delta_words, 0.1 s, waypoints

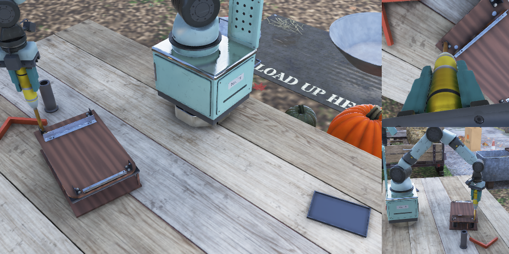R -451 630 901, 0 100 1, 100 0 1, 33. Camera 871, -1 66 75, 100 1 0

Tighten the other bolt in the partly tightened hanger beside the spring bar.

R right 1 down 4 tipaway 0 close 32
